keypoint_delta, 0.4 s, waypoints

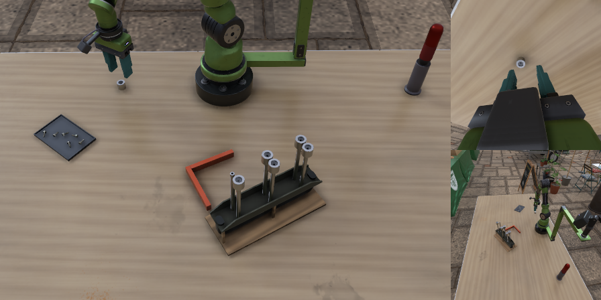R -317 877 1019, 0 100 0, 86 0 -50, 44. Camera 956, -1 78 63, 100 2 0

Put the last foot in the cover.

R488517510498499501498500501
